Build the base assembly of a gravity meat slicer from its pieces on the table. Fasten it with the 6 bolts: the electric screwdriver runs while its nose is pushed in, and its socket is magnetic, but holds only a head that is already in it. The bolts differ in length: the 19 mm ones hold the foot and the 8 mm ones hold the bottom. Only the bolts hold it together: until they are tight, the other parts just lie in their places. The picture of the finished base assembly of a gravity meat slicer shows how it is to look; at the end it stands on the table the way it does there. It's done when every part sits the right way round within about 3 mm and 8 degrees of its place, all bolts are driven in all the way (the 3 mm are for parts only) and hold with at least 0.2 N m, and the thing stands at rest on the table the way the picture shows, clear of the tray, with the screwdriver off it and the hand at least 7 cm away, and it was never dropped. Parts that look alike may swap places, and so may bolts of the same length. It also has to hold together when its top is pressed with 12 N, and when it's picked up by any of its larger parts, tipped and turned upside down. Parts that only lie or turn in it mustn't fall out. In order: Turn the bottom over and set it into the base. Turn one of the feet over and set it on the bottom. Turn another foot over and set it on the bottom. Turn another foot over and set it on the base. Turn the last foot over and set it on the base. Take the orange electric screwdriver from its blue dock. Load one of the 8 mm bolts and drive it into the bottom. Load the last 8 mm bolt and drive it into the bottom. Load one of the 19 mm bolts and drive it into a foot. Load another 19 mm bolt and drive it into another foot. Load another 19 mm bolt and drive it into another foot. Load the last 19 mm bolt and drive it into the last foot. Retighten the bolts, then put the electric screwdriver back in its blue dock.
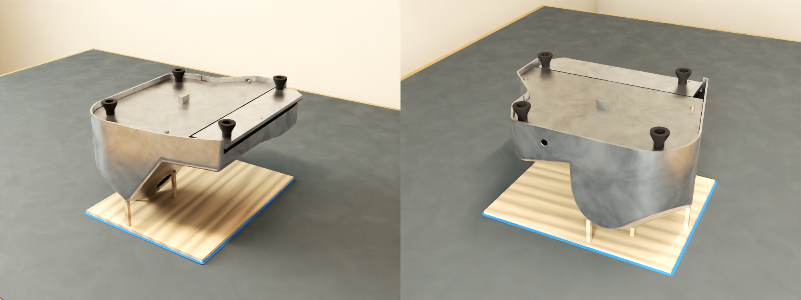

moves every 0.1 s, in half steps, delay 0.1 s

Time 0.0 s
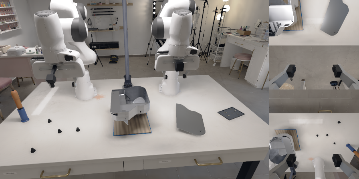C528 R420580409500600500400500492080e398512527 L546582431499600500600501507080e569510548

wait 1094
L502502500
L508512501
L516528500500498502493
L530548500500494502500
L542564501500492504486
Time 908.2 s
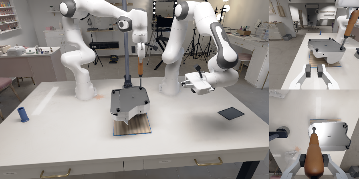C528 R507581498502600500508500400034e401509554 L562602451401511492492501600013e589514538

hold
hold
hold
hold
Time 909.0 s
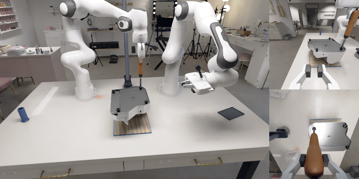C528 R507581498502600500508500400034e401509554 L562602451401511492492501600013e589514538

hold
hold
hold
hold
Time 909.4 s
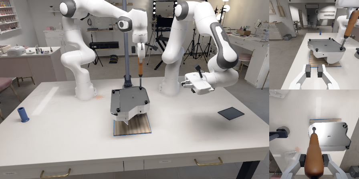C528 R507581498502600500508500400034e401509554 L562602451401511492492501600013e589514538

R498502500
hold
R496502500
hold
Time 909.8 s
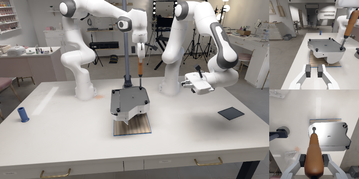C528 R506581498502600500508500400034e401509554 L562602451401511492492501600013e589514538

R496502500
hold
hold
R500502500
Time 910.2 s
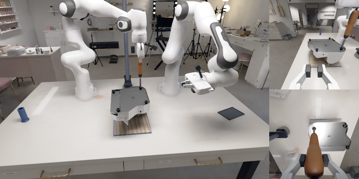C528 R506581498503600500508499400034e400509554 L562602451401511492492501600013e589514538

R502502500
R504502500
hold
R502502500
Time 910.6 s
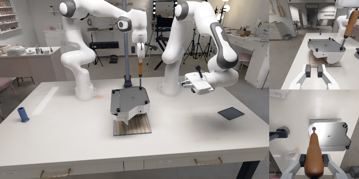C528 R506581498503600500508499400034e401509554 L562602451401511492492501600013e589514538

hold
hold
hold
hold
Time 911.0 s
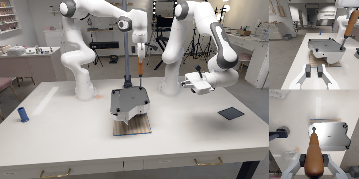C528 R507581498502600500508500400034e401509554 L562602451401511492492501600013e589514538

hold
hold
hold
hold
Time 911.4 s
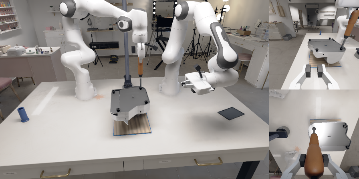C528 R507581498502600500508500400034e401509554 L562602451401511492492501600013e589514538

hold
hold
hold
hold
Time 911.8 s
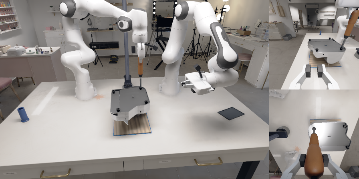C528 R507581498502600500508500400034e401509554 L562602451401511492492501600013e589514538

hold
hold
hold
hold
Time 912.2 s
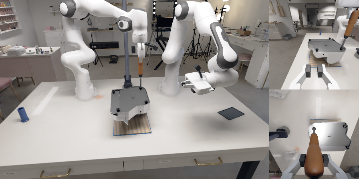C528 R507581498502600500508500400034e401509554 L562602451401511492492501600013e589514538

hold
hold
hold
hold
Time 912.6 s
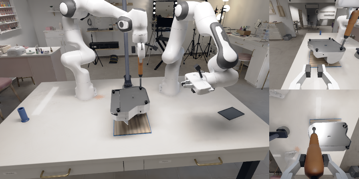C528 R507581498502600500508500400034e401509554 L562602451401511492492501600013e589514538

R500504500
R500506500
R500508500
R500508500
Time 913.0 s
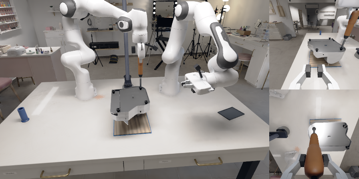C528 R507582498502600500508500400034e401509554 L562602451401511492492501600013e589514538

R500508500
R500510500
hold
hold
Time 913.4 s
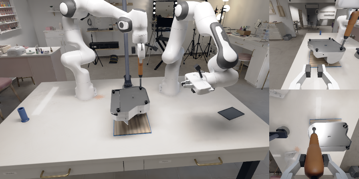C528 R507582498502600500508500400034e401509553 L562601451401511492492501600013e589514538

hold
hold
hold
hold
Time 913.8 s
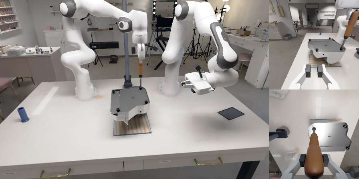C528 R507582498502600500508500400034e401509553 L562601451401511492492501600013e589514538

hold
R500508500
hold
hold
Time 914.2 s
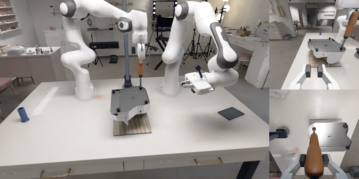C528 R507582498502600500508500400034e401509553 L562601451401511492492501600013e589514538

hold
R500508500
hold
hold
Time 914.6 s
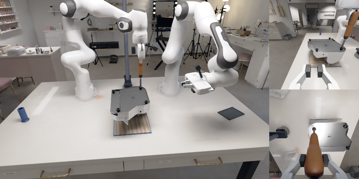C528 R507582498502600500508500400034e401509553 L562602451401511492492501600013e589514538

hold
hold
R498508500
hold
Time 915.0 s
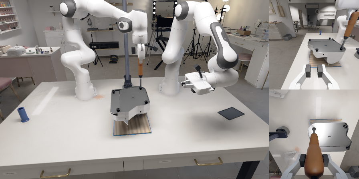C528 R507583498502600500508500400034e401509553 L562602451401511492492501600013e589514538

R500508500
hold
hold
R500508500
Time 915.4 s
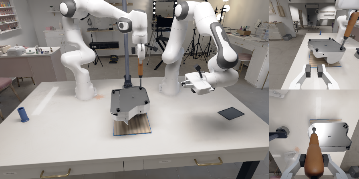C528 R507583498502600500508499400034e401509553 L562601451401511492492501600013e589514538

hold
hold
hold
hold
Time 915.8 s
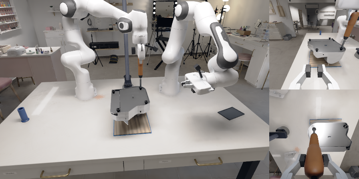C528 R507583498502600500508499400034e401509553 L562601451401511492492501600013e589514538

hold
R500508500
hold
hold
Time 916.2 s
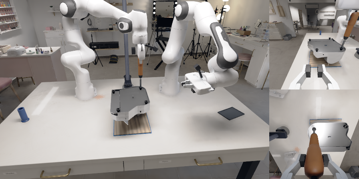C528 R507583498502600500508499400034e401509553 L562601451401511492492501600013e589514538

R498508500
hold
R500508500
hold
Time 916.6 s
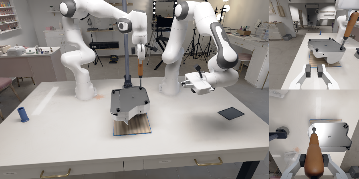C528 R506583498502600500508499400034e401509553 L562601451401511492492501600013e589514538

hold
R500508500
hold
hold
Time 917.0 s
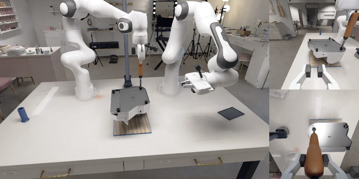C528 R507583498502600500508499400034e401509553 L562601451401511492492501600013e589514538

hold
hold
hold
hold
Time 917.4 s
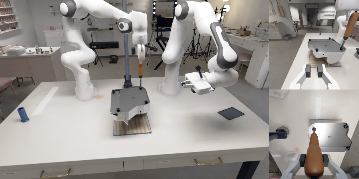C528 R507583498502600500508499400034e401509553 L562601451401511492492501600013e589514538

R500508500
hold
hold
hold
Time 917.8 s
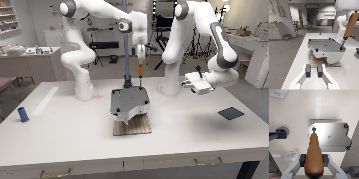C528 R507584498502600500508499400034e402509553 L562601451401511492492501600013e589514538

hold
R500508500
hold
hold
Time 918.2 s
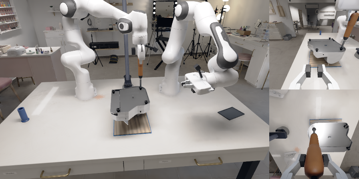C528 R507584498502600500508500400034e402509553 L562601451401511492492501600013e589514538

hold
hold
hold
hold
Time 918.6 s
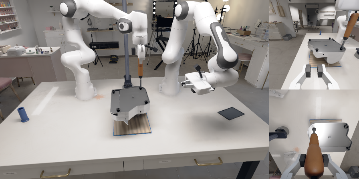C528 R507584498502600500508500400034e402509553 L562601451401511492492501600013e589514538

hold
hold
hold
hold
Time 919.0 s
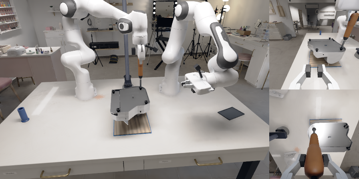C528 R507584498502600500508500400034e402509553 L562601451401511492492501600013e589514538

hold
hold
hold
hold
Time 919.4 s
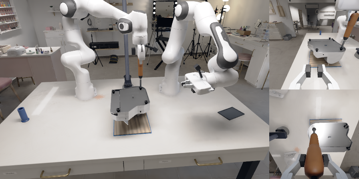C528 R507584498502600500508500400034e402509553 L562601451401511492492501600013e589514538

hold
hold
hold
hold
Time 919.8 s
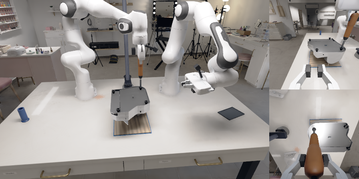C528 R507584498502600500508500400034e402509553 L562601451401511492492501600013e589514538

hold
hold
hold
hold
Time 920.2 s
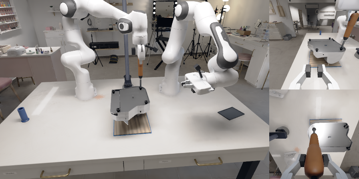C528 R507584498502600500508500400034e402509553 L562601451401511492492501600013e589514538

hold
hold
hold
hold
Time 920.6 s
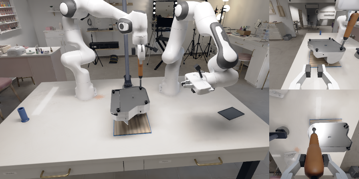C528 R507584498502600500508500400034e402509553 L562601451401511492492501600013e589514538

hold
hold
hold
hold
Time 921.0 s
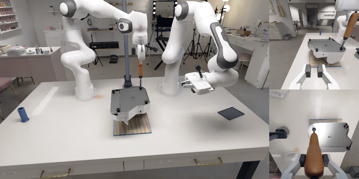C528 R507584498502600500508499400034e402509553 L562601451401511492492501600013e589514538

hold
hold
hold
hold
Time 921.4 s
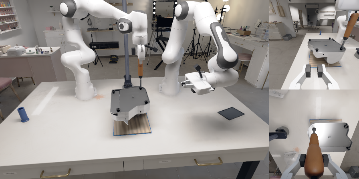C528 R507584498502600500508500400034e402509553 L562601451401511492492501600013e589514538

hold
hold
hold
hold
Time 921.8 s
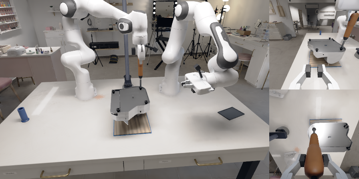C528 R507584498502600500508500400034e402509553 L562601451401511492492501600013e589514538

hold
hold
hold
hold
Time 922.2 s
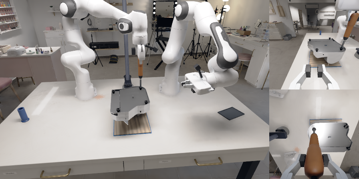C528 R507584498502600500508500400034e402509553 L562601451401511492492501600013e589514538

hold
hold
hold
hold
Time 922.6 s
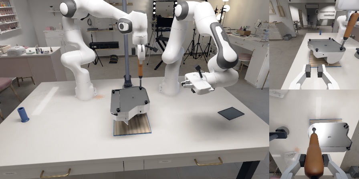C528 R507584498502600500508500400034e402509553 L562601451401511492492501600013e589514538

hold
hold
hold
hold
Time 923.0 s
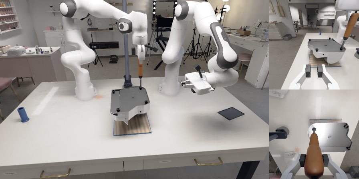C528 R507584498502600500508500400034e402509553 L562601451401511492492501600013e589514538

hold
hold
hold
hold
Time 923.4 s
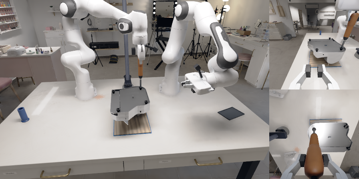C528 R507584498502600500508500400034e402509553 L562601451401511492492501600013e589514538

hold
hold
hold
hold
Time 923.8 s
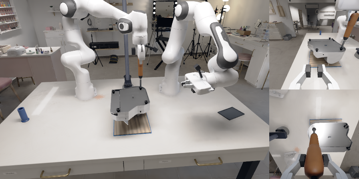C528 R507584498502600500508500400034e402509553 L562601451401511492492501600013e589514538

hold
hold
hold
hold
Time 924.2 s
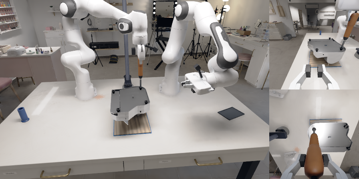C528 R507584498502600500508500400034e402509553 L562601451401511492492501600013e589514538

hold
hold
hold
hold
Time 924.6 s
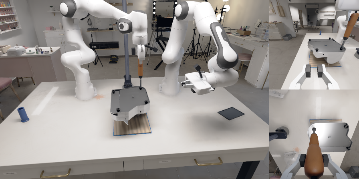C528 R507584498502600500508500400034e402509553 L562601451401511492492501600013e589514538

hold
R500502500
R500488500
R498474500
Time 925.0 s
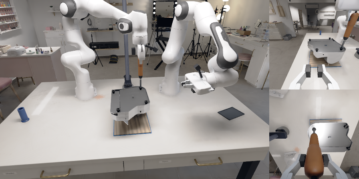C528 R507583498502600500508500400034e401509553 L562602451401511492492501600013e589514538

R494460499
R483452494
R462460488e472500516
R438476483
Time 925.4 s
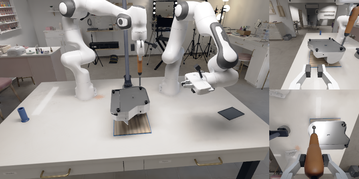C528 R504575497502600500508499400034e398509556 L562602451401511492492501600013e589514538

R417486478
R405492477
R401496478
R403496480500500502500
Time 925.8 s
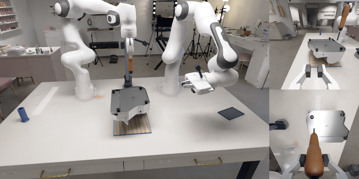C528 R485573492503600500508499400034e387510565 L562602451401511492492501600013e589514538

R403494480
R413500480
R432512484
R454524489
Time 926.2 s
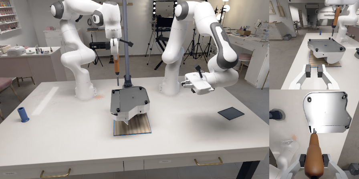C528 R466574488502600500508500400034e379513573 L562602451401511492492501600013e589514538

R479528494
R496524498
R500516500500500502500
R500510500
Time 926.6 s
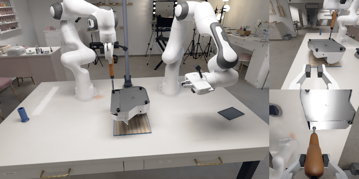C528 R462579487502600500508500400034e379513573 L562602451401511492492501600013e589514538

R500508500
R500508500
R500508500
R500510500
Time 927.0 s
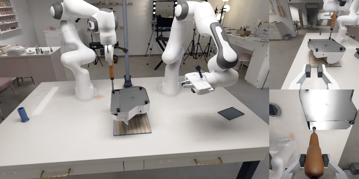C528 R462581487501600500508500400034e379513573 L562602451401511492492501600013e589514538

R500512500
R500514500
hold
R500508500
